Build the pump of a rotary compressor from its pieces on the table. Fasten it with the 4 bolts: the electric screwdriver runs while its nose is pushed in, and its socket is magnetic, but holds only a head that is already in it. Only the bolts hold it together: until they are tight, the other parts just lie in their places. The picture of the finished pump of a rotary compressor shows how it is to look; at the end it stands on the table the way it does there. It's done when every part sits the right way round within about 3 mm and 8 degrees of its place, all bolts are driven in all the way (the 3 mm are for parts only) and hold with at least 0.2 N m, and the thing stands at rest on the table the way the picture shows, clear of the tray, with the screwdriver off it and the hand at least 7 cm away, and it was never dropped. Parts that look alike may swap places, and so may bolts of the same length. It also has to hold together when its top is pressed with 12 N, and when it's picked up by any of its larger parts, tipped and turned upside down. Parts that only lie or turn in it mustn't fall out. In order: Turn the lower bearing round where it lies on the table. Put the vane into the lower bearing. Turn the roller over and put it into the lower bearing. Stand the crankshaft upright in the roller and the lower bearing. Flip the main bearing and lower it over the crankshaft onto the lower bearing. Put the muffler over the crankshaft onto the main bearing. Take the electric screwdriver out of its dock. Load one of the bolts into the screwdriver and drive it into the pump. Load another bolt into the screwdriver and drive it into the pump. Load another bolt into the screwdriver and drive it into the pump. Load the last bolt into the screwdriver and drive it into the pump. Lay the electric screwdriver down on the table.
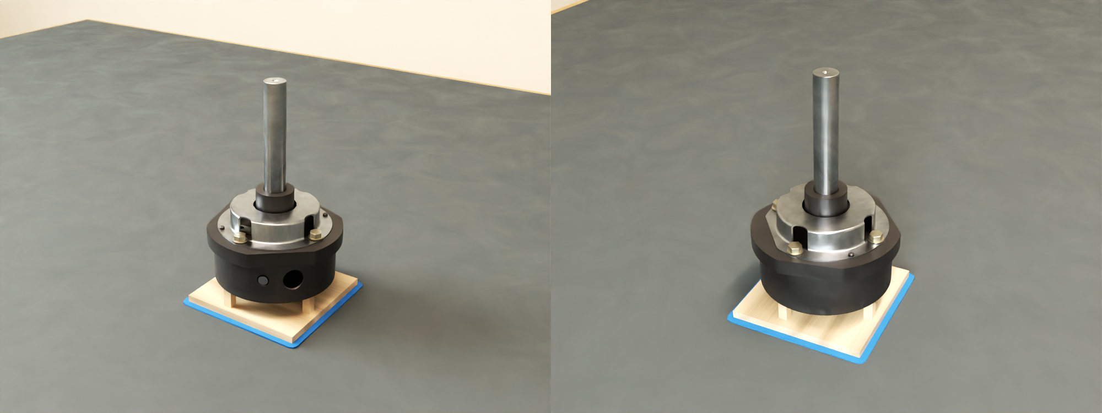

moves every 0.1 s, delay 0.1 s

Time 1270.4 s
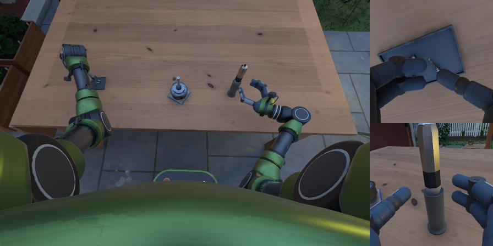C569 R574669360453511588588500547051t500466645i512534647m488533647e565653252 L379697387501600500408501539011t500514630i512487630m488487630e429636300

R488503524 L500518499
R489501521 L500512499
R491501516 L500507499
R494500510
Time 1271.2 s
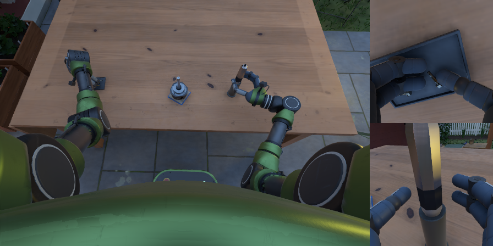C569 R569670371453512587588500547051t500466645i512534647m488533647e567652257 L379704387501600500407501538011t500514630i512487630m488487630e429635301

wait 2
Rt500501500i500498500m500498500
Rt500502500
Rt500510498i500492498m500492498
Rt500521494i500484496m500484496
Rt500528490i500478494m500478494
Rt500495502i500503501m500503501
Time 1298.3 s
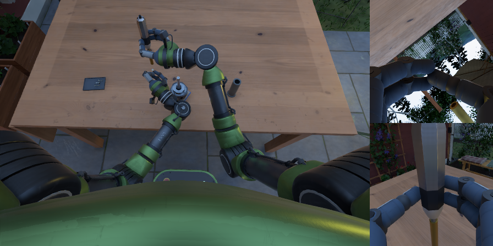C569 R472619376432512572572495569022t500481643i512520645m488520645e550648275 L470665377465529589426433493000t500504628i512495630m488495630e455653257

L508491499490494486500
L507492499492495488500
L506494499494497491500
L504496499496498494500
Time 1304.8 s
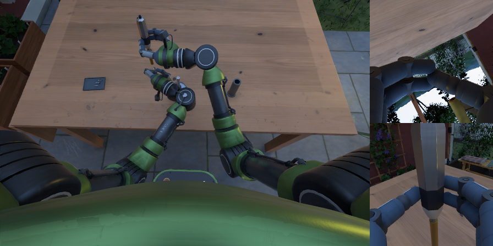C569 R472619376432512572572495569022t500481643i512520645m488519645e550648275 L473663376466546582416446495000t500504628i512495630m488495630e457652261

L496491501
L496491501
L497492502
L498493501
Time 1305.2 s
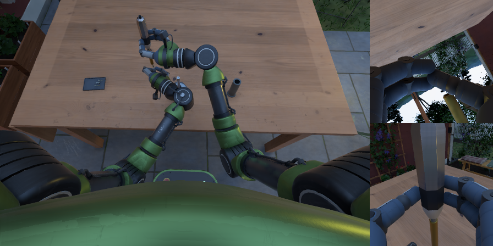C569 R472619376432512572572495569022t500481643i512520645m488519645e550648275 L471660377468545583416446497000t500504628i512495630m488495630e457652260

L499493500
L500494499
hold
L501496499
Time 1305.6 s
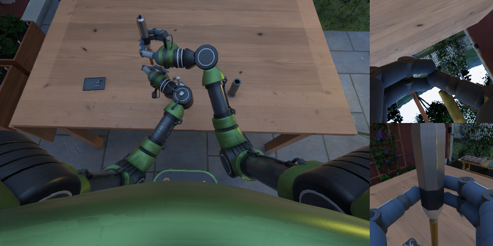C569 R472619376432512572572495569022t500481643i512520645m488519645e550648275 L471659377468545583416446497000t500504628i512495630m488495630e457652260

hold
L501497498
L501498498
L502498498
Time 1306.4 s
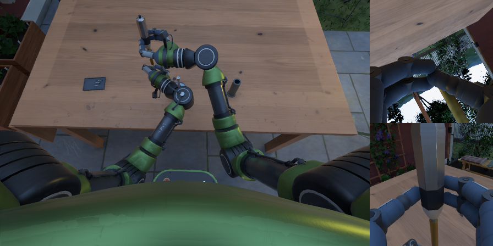C569 R472619376432512572572495569022t500481643i512520645m488519645e550648275 L472658377467543584417444497000t500504628i512495630m488495630e457652260

L499500500505500509500i500502499
L499500500506500510500t500497499i500503499m500503499
L498500500506500510500t500497498i500503498m500503498
L498499500506500511500t500496498i500504498m500504498
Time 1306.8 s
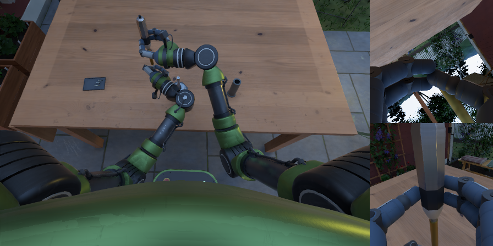C569 R472619376432512572572495569022t500481643i512520645m488519645e550648275 L471658377463534586424435493000t500504628i512496630m488496630e457652259

L498499500506500510500
L498499500505500510500
L498499500505500509500
L498499500504500508500t500496498
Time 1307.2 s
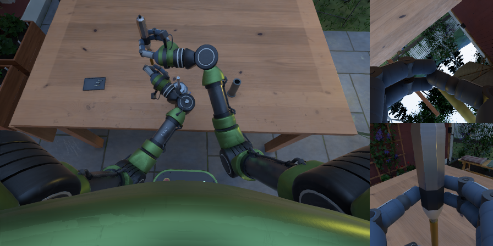C569 R472619376432512572572495569022t500481643i512520645m488519645e550648275 L470657378460525588431428489000t500504628i512496630m488496630e457652259

L499499500503500505500t500498500i500501500m500502499
hold
R500498499 Lt500498499i500502499
hold
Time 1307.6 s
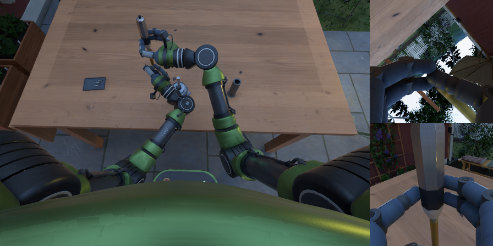C569 R472619376432512572572495569022t500481643i512520645m488519645e550648275 L470657378458520589435425486000t500504628i512496630m488496631e457652260

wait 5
L500500499t500498499i500502499
L500502499t500499500
L500503499
L501504498i500501499m500501499
L501503498t500499500
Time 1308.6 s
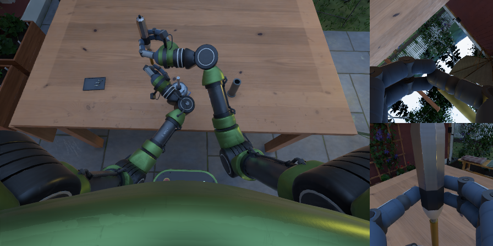C569 R472619376432512572572495569022t500481643i512520645m488519645e550648275 L470658378458520589435425486000t500504629i512496630m488496631e457652260

L502503498i500501500
L501502498
hold
L500500499t500501500m500501500
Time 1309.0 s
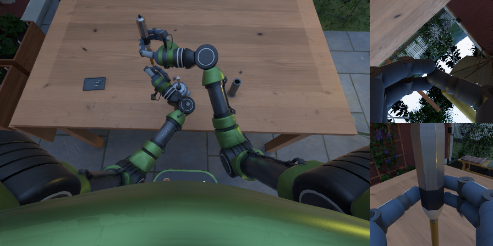C569 R472618376432512572572495569022t500481643i512520645m488519645e550648275 L470659378458520589435425486000t500504629i512495631m488496630e457652260

Li500501499
L500499499
hold
hold
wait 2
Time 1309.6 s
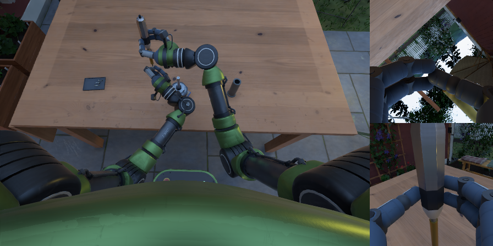C569 R472619376432512572572495569022t500481643i512520646m488519645e550648275 L470659378458520589435425486000t500505629i512496631m488496631e457652260

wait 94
Ri500480493
hold
hold
Rm500480491
hold
hold
hold
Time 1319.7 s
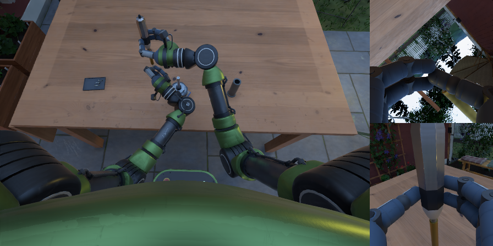C569 R472619376432512572572495569022t500481643i512520646m488519645e550648275 L470659378458520589435425486000t500505629i512496631m488496631e457652260

Ri500480492m500480492
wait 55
Ri500479492
hold
hold
Lt500501500i500499500m500498500
L501500499t500504500i500497500m500496500
R500498498 L501502498t500508501i500493500m500492500
R501498498 L501504496t500505501i500496500m500495500
R505499496500499500500 L502506492499500500500t500506500i500494500m500494500
R511503494 L501508487497500499500
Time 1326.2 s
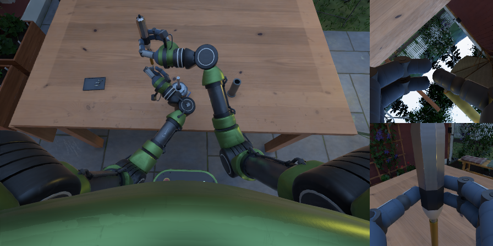C569 R472618376432512572572495569022t500481643i512520646m488519645e550648275 L471660377458520589435425486004t500511630i512490631m488490631e457652259

R519509490499498500500 L495510485492500498500
R527516486499497500500 L486513484487500496500
R535524481498496500500 L474515488481500494500
R542530479498496500500 L464517494476500493500
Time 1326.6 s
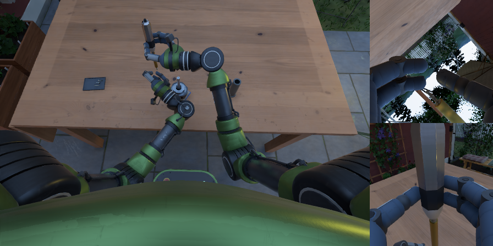C569 R479622373430513570570495571022t500481643i512520646m488519645e554650270 L468664373459530586433426494010t500514629i512487631m488487631e453653254

R545536478498496500500 L454518502473501492500
R546539480499496500500 L448519509472502491500
R544539484 L444519515473502491500
R541538489500497500500 L442519518474502491500
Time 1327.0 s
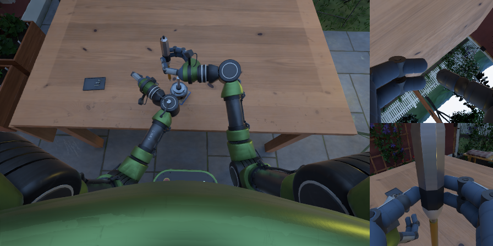C569 R493634366427514567567497574022t500481643i512520646m488519645e559652260 L453672374465559573426434517011t500514629i512487631m488487631e451653252

R534533494 L441519521475503491500
R526527497501498500500 L440518522476503491500
R517519499 L439518522476503492500
R509512499 L438518522476504492500
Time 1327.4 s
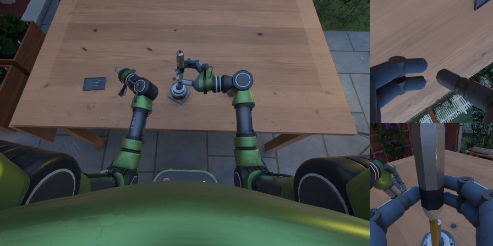C569 R504645364425514565565496576022t500481643i512520646m488519645e560652257 L433679381474581553421451537011t500514629i512487631m488487631e451652261

R504506499 L437519522476504491500
R501502499 L437519521476505491500
L439519519477506490500
L442518517477506490500
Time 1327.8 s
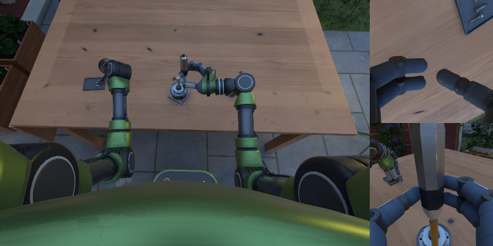C569 R506648364425513565565496576022t500481643i512520646m488519645e560652256 L415686388484593532420469551011t500514629i512487631m488487631e448650275

L449515514479506491500
Rm500481493 L458511510482505492500
L470507506487504494500
L481504502492503495500
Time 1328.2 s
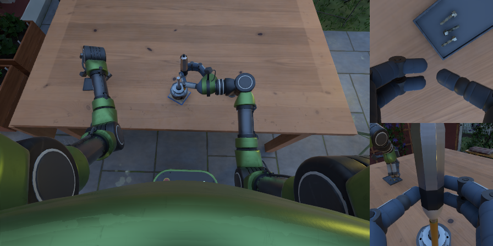C569 R506648364425514565565496576022t500481643i512520646m488519645e561652256 L398692393496600508422492561011t500514629i512487631m488487631e438641293

L491501500496502497500
hold
hold
hold
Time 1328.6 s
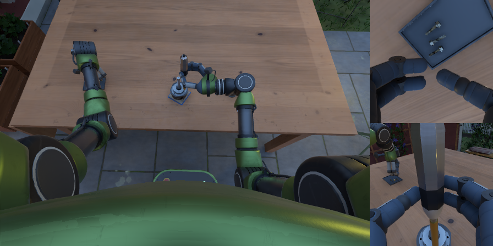C569 R506648364425514565565496576022t500481643i512520646m488519645e561652256 L393694394501600500423500564011t500514629i512487631m488487631e434638299

hold
hold
hold
hold
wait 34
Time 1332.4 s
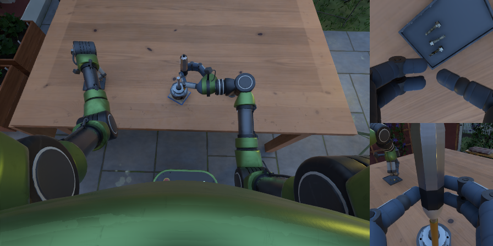C569 R506648364425514565565496576022t500481643i512520646m488519645e561652256 L393694394501600501423500564011t500514629i512487631m488487631e434638299

hold
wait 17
R500501498
R500503498
R500505498501500501500
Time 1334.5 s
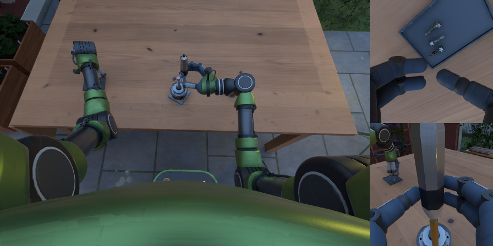C569 R506648364425514565565496576022t500481643i512520646m488519645e561652256 L393694394501600501423500564011t500514629i512487631m488487631e434638299

R500505498
R500506498
R500506499
R501505499
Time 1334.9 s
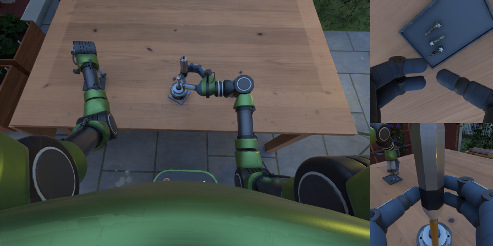C569 R506650364425512565565496576022t500481643i512520646m488519645e560652255 L393694394501600501423500564011t500514629i512487631m488487631e434638299

R501504499
R501504499
R501505499
R501505499
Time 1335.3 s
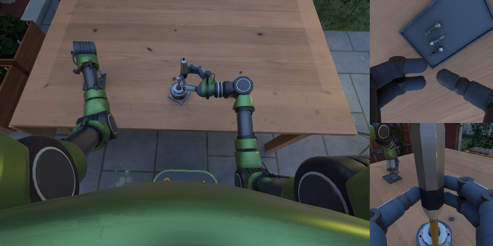C569 R506653364425512565565496576022t500481643i512520646m488519645e561652255 L393694394501600501423500564011t500514629i512487631m488487631e434638299

R500505499
R500505499
R500505499i500479491
R500504498
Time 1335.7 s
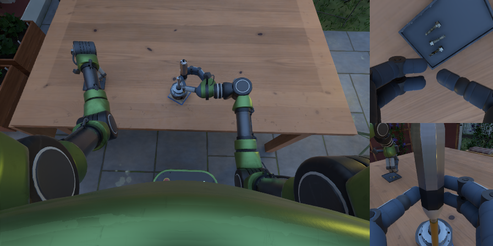C569 R506655364425512565565496576022t500481643i512520646m488519645e560652255 L393694394501600501423500564011t500514629i512487631m488487631e434638299

R501503498
R501499499
hold
hold
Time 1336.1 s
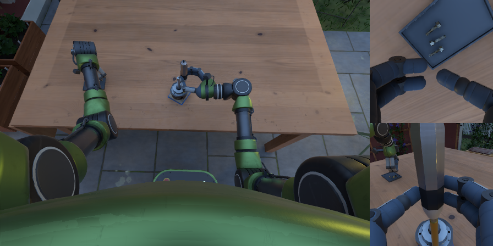C569 R506655364425512565565496576022t500481643i512520646m488519645e560653255 L393694394501600501423500564011t500514629i512487631m488487631e434638299

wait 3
R500499498
R500501498
R500502498
R500503498
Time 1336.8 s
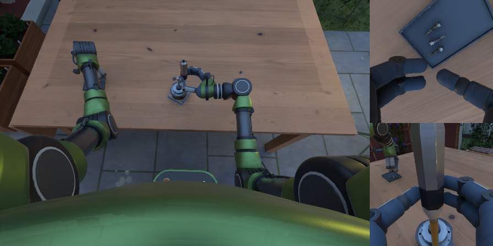C569 R506655364425512565565496576022t500481643i512520646m488519645e560653255 L393694394501600501423500564011t500514629i512487631m488487631e434638299

R501503498
R501503498
R502503499
R501503500
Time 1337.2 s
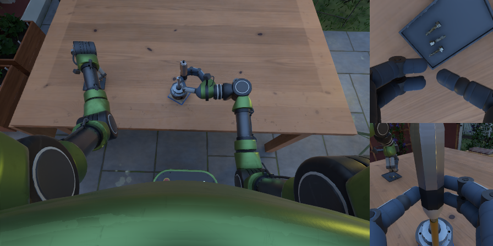C569 R506655364425512565565496576022t500481643i512520646m488519645e560653255 L393694394501600501423500564011t500514629i512487631m488487631e434638299

hold
R500502500
R499503499
hold
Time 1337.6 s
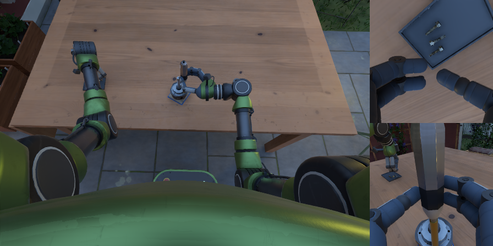C569 R506656364425512565565496576022t500481643i512520646m488519645e560653255 L393694394501600501423500564011t500514629i512487631m488487631e434638299

R500503498
hold
R501503499
R501503499
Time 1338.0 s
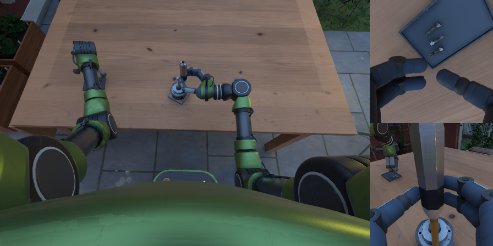C569 R506656364425512565565496576022t500481643i512520646m488519645e560653255 L393694394501600501423500564011t500514629i512487631m488487631e434638299

hold
R501503499
hold
hold
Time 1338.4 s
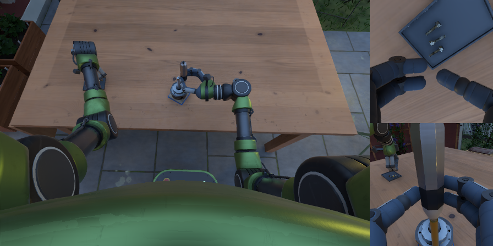C569 R506656364425512565565496576022t500481643i512520646m488519645e560653255 L393694394501600501423500564011t500514629i512487631m488487631e434638299

R501503499
hold
hold
R500503499
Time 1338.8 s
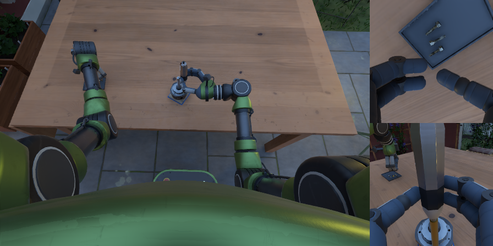C569 R506657364425512565565496576022t500481643i512520646m488519645e560653255 L393694394501600501423500564011t500514629i512487631m488487631e434638299

hold
R500503499
hold
R501503499
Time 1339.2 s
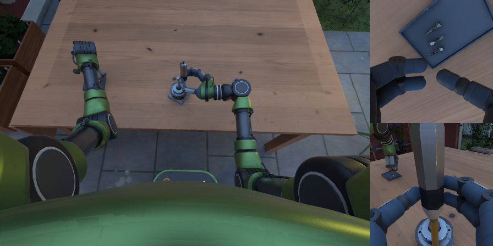C569 R506657364425512565565496576022t500481643i512520646m488519645e560653255 L393694394501600501423500564011t500514629i512487631m488487631e434638299

hold
R501503499
hold
R500503499
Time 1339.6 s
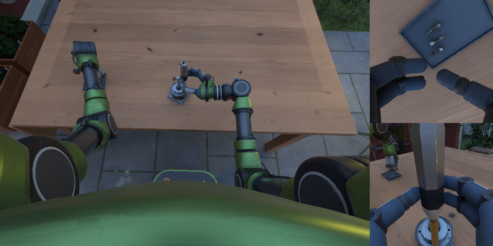C569 R506657364425512565565496576022t500481643i512520646m488519645e560653255 L393693394501600501423500564011t500514629i512487631m488487631e434638299

hold
R500503499
hold
R501503499
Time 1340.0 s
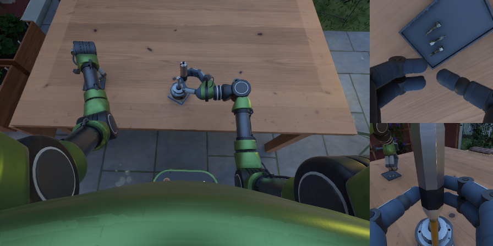C569 R506657364425512565565496576022t500481643i512520646m488519645e560653255 L393694394501600501423500564011t500514629i512487631m488487631e434638299

hold
R501504498
hold
hold
